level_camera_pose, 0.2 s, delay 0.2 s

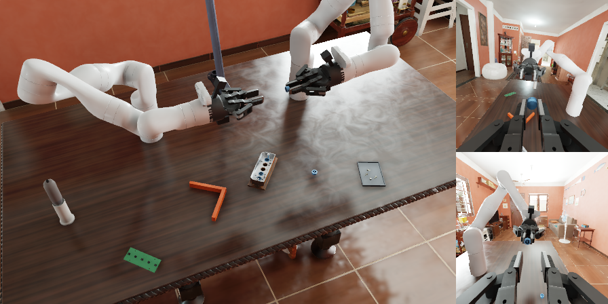R 41 762 995, 93 0 36, 36 0 -93, 30. L 171 775 1060, -93 8 -35, -36 -12 93, 16. Camera 1132, -3 70 71, 100 4 0
R510691499593500536536500407030 L543694515407508465464488593016

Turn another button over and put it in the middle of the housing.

L531690506407500464464500593010
